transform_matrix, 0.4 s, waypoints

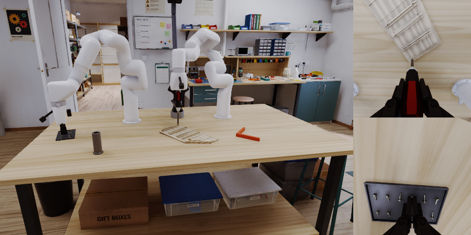R 246 -715 788, 0 3 -100, -96 -27 0, 2. L 238 -37 961, 0 0 -100, 0 -100 0, 28. Camera 1562 -283 1245, -94 17 -30, 17 98 0
right matrix: 0.271 -0.963 -0.003 0.246 -0.962 -0.271 0.026 -0.715 -0.026 -0.004 -1.000 0.788; gripper: 0.002
left matrix: 1.000 0.001 0.000 0.238 0.001 -1.000 -0.001 -0.037 0.000 0.001 -1.000 0.961; gripper: 0.028

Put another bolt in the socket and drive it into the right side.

right matrix: 0.271 -0.963 -0.004 0.246 -0.962 -0.271 0.026 -0.715 -0.026 -0.004 -1.000 0.791; gripper: 0.000
left matrix: 1.000 0.001 -0.002 0.239 0.001 -1.000 -0.002 -0.037 -0.002 0.002 -1.000 0.958; gripper: 0.000
